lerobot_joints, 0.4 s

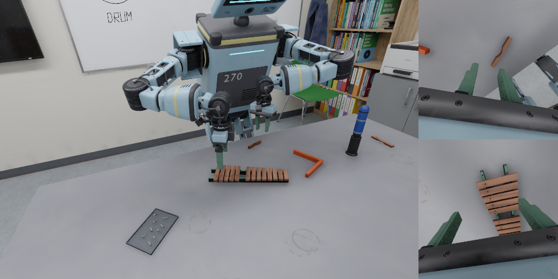R joints 91 52 -82 111 76 -87 -1, 451 -250 122, 0 -1 -100, -87 50 0, 104. L joints 104 14 -107 126 73 -80 57, 275 22 102, 0 1 -100, -84 -54 0, 36. Torso joints 449. Base. Camera 1098 -487 585, -84 25 -49, 32 95 -7
{"right_j1.pos": 91.5, "right_j2.pos": 51.9, "right_j3.pos": -81.7, "right_j4.pos": 111.0, "right_j5.pos": 75.7, "right_j6.pos": -87.5, "right_j7.pos": -1.3, "right_grip.pos": 94, "left_j1.pos": 104.0, "left_j2.pos": 14.1, "left_j3.pos": -106.9, "left_j4.pos": 126.4, "left_j5.pos": 73.0, "left_j6.pos": -79.6, "left_j7.pos": 57.3, "left_grip.pos": 33, "t1.pos": 449.4, "forward.pos": 0.0, "left.pos": 0.0, "turn_left.pos": 0.0}

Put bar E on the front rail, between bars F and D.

{"right_j1.pos": 91.4, "right_j2.pos": 51.9, "right_j3.pos": -81.7, "right_j4.pos": 111.0, "right_j5.pos": 75.6, "right_j6.pos": -87.4, "right_j7.pos": -1.3, "right_grip.pos": 94, "left_j1.pos": 101.2, "left_j2.pos": 7.4, "left_j3.pos": -111.8, "left_j4.pos": 122.5, "left_j5.pos": 68.3, "left_j6.pos": -76.6, "left_j7.pos": 47.8, "left_grip.pos": 33, "t1.pos": 449.6, "forward.pos": 0.0, "left.pos": -0.2, "turn_left.pos": 0.0}
